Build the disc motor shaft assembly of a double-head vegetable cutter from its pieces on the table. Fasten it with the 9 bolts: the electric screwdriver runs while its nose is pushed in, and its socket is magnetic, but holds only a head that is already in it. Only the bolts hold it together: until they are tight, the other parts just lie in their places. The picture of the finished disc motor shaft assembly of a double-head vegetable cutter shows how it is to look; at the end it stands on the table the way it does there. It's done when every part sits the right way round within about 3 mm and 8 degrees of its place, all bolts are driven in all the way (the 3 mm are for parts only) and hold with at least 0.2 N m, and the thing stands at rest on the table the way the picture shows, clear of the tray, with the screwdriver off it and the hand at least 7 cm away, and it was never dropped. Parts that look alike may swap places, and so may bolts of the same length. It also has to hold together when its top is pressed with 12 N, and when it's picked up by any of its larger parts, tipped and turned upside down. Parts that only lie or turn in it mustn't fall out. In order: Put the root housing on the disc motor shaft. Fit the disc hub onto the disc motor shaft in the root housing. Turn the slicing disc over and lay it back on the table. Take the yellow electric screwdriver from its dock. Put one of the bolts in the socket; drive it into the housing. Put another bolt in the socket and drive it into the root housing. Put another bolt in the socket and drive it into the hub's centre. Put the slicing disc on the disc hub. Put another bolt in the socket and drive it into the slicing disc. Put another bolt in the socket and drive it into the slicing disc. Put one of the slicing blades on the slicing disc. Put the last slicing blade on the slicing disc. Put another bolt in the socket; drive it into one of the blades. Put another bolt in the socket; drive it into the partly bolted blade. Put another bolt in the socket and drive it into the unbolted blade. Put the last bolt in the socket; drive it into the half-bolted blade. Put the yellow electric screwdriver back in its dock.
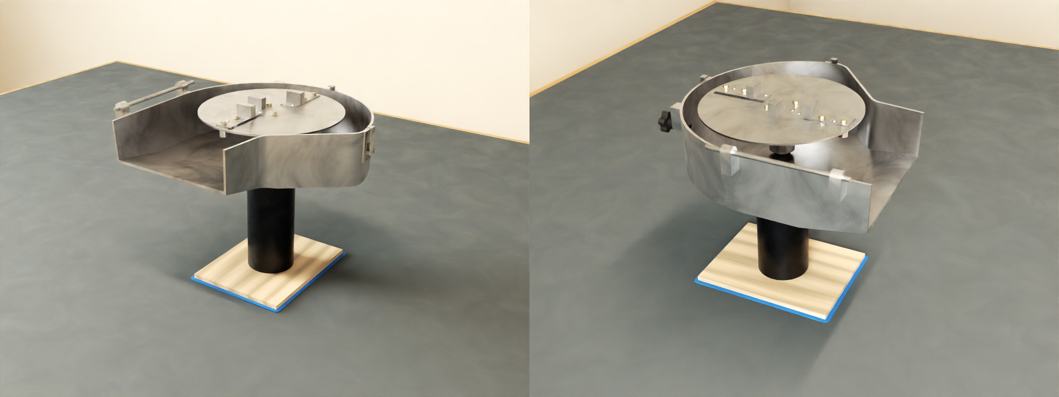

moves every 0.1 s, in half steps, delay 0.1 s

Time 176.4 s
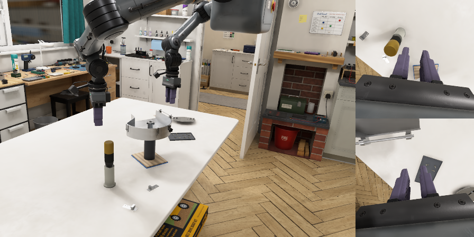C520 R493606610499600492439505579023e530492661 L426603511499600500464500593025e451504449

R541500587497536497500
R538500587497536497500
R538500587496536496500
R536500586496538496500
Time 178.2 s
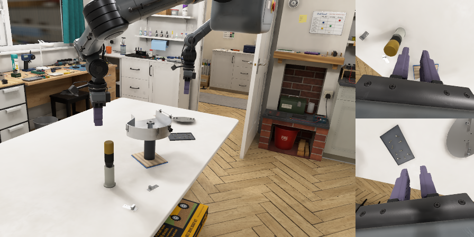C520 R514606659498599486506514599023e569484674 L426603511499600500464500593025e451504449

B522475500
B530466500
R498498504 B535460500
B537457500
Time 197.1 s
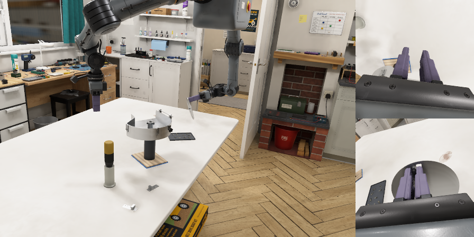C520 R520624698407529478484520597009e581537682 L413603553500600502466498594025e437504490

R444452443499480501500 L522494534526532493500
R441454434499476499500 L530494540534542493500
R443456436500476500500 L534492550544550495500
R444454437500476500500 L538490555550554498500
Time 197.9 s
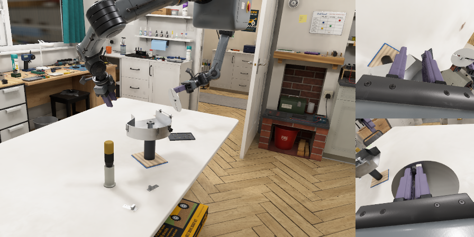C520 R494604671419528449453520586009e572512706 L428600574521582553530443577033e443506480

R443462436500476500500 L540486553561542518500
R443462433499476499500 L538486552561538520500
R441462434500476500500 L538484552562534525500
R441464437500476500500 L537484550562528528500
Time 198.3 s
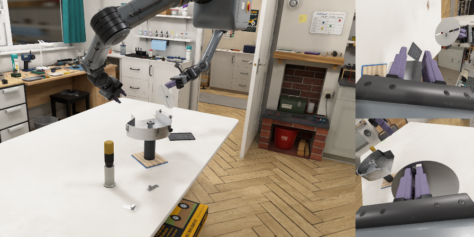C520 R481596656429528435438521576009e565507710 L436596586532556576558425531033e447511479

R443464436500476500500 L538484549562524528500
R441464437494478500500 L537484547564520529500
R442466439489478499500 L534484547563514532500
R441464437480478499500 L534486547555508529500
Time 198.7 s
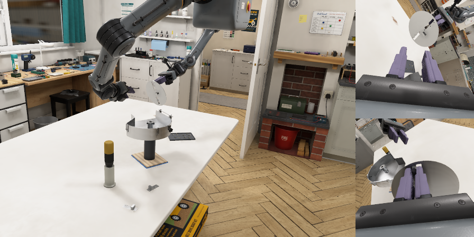C520 R468588642442526423426523563009e554506710 L444593597538523590576437484033e450519484

R438460437473480497500 L533488546544506522500
R444462440470482497500 L526490541530504516500
R452468449470486497500 L519496536518500508500
R465478461476488497500 L514498528508500503500
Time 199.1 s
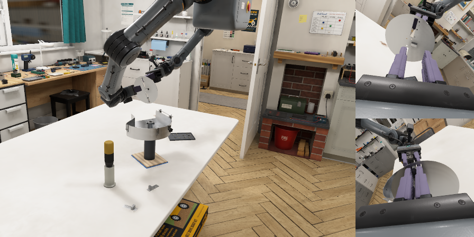C520 R455580628455510411418535545009e540512705 L451590607540502592584458465033e453528492

R477486475485492498500 L509498519
R487490488490496498500 L504500510
R496496496
hold
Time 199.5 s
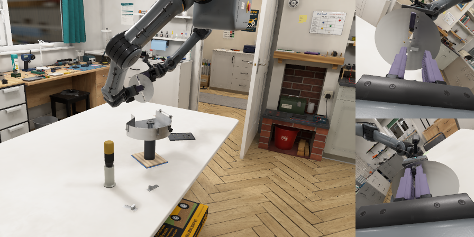C520 R451577623461500408417542536009e534517700 L453590610540500592584459464033e454530495

L500500500
hold
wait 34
L500500503
L504500510503500500500
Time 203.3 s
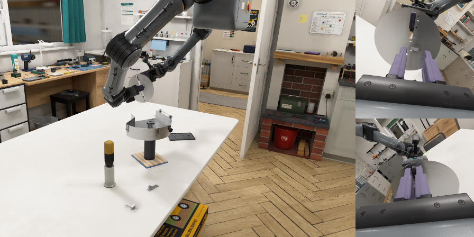C520 R451577623460501408417541536009e534517700 L453590610540500592584459464033e454530495

L506500519504502499500
L511500528504504496500
L513498529504504496500
L510498523
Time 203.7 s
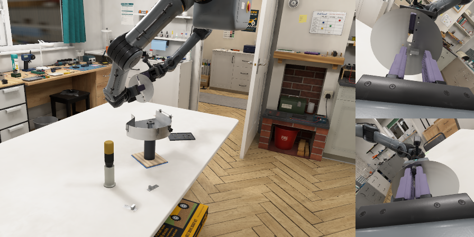C520 R451577623460501408417541536009e534517700 L455590615541497591582459461033e454532499

L508498517
L505500512
L503500506
L501500501
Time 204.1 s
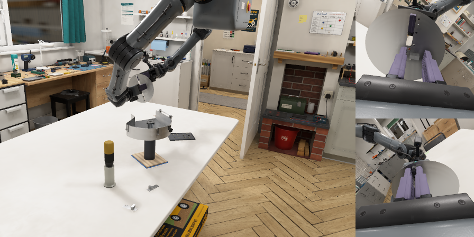C520 R451577623460501408417541536009e534517700 L456590619542496591582459460033e454533502

hold
L500500500501500499478
hold
hold
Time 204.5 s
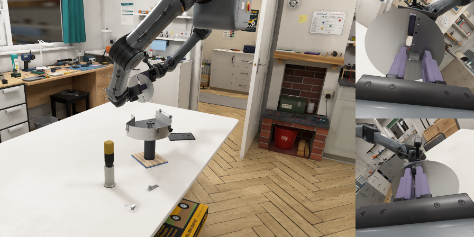C520 R451577623460501408417541536009e534517700 L456590619542495591582458460033e455533502

hold
hold
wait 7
R499500501500500500516
hold
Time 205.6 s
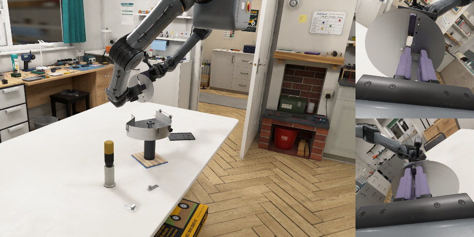C520 R451577623460500408417542536009e534517700 L456590619542495591582458460017e455533503

hold
hold
hold
hold
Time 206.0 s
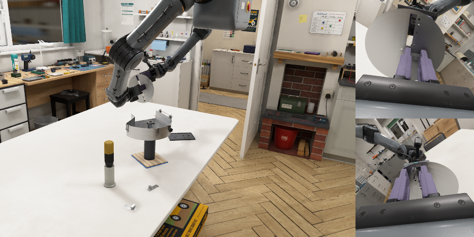C520 R450577623460500408417542536025e534517700 L456590619542495591582458460017e455533503

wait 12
R501500501
R504500507
R506500516
R511500528
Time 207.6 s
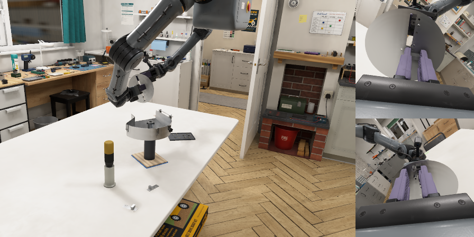C520 R451577624460501408417542536025e535517700 L456590619542495591582458460017e455533503

R516500536500500497500 L500498500
R523506544502502487500 L500490500
R527510545506502476500 L500480500
R532516544512504462500e518450532 L499466501
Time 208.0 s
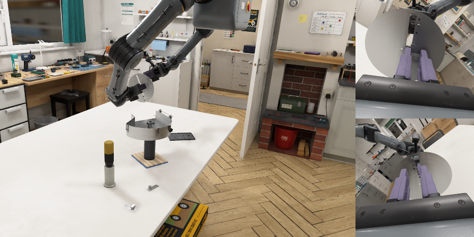C520 R456578633460505409420547538025e539514703 L456589618542496591582458460017e455533502

R534522544514506450500 L499454499499500501500
R539524546516510440500 L494454487493500504500
R543526542518516436500 L490464471485500508500
R543528542519520434500 L486486451474502513500
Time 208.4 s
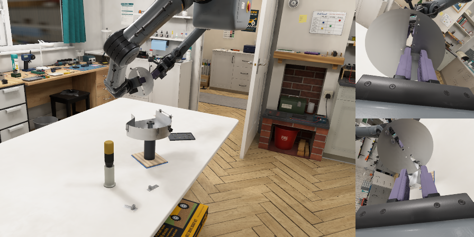C520 R463583643461531413447569549025e544503710 L456580617541501591583458463017e452528496

R544528544521524436500 L480506435465502518500
R541526546520528439500 L475522421455500522500
R543526545522532440500 L472534412449500524500
R543526545524536443500 L471538405448500525500
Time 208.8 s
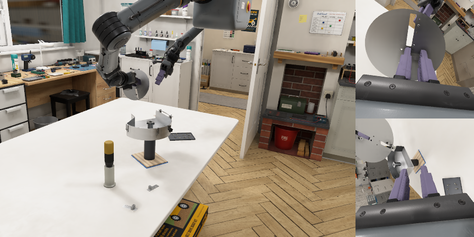C520 R473590653467561428496575566025e551493714 L451582601539534585589461475017e447514483

R544526546524538446500 L470536403446502524500
R544526546525542450500 L469536402446502524500
R541524546528546453500 L467536403448500525500
R543522548529548458500e494486503 L467536400446500524500e489462494
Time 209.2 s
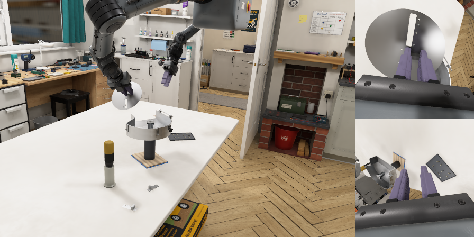C520 R484596664477584451545554572025e554488716 L444591579529572563595472489017e445501475

R543522548530550462500 L467532400446500524500
R541520546533552465500 L466530402448500525500
R543520545533552468500 L469528402446500524500
R536518540530546476500 L471522413452500521500
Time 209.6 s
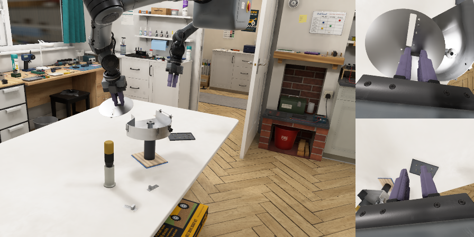C520 R494601675490597480581520555025e553487716 L437598556512595528599488498017e443495473

R529514533525538483500 L474518432462500518500
R522510521519526488500 L483514448472500511500
R513506512512516492500 L490508468483500508500
L495504488
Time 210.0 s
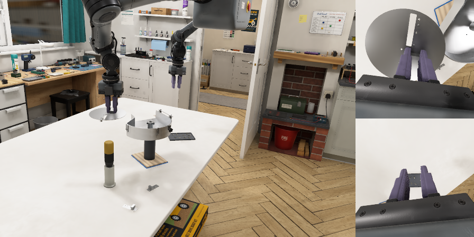C520 R500603681498600499594502534025e550488715 L432601542501600503600499500017e440494477

R501502501501502499500
L500500500499500501500
hold
hold
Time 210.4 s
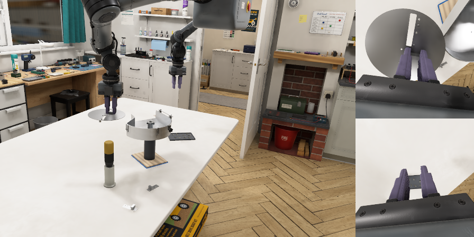C520 R501604682500600500595500531025e549489715 L432602541499600500600501500017e440495478

hold
B500500498
B499500492
B497499481
B495498469
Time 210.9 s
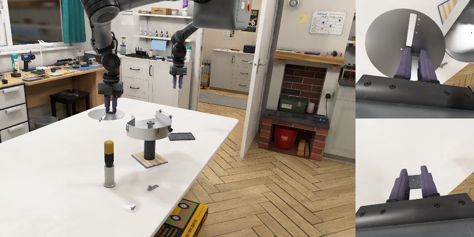C520 R503604682500600500595500530025e550489715 L431602543499600500600501498017e439495479

B494498459
B492498450
B491497442
B490497435
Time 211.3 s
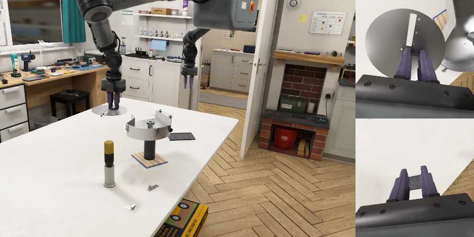C520 R521604687500600500599500517025e571489713 L432602559499600500599501484017e431495492

B490497429
B489497426
B488497425
B488497425
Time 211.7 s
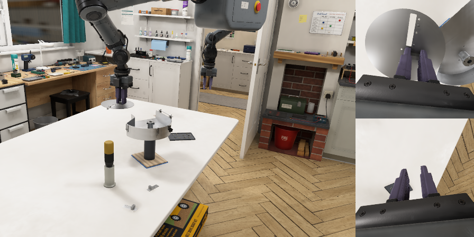C520 R552604688500600500600500494025e605489703 L437602583500600501593501463017e421495517

B489497426
B490497429
B490497434
B491498441
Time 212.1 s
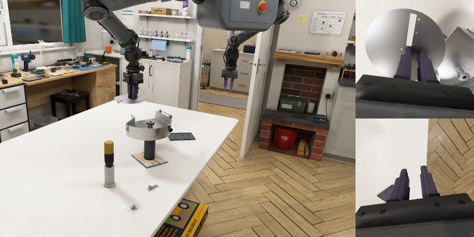C520 R583604682500600500596500472025e639489684 L447602606500600501582501443017e417495546

B492498449
B494498458
B496498468
B497499479
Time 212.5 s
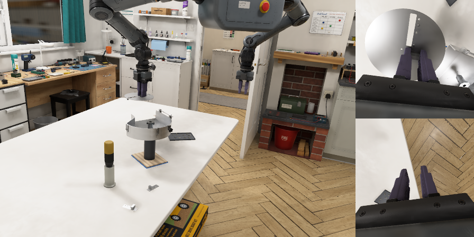C520 R603604674500600500591500458025e659489667 L456602619500600501573501431017e418495566

B498500490
B499499494
B500498488
B499497477
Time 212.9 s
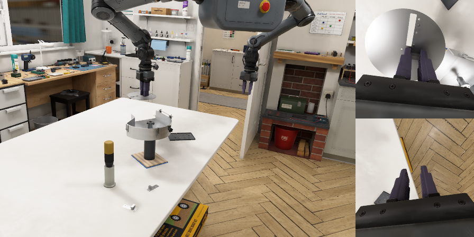C520 R607604672500600500589501455025e664489661 L459602622500600501570501429017e419495572

B497495465
B496494455
B496493446
B496491438
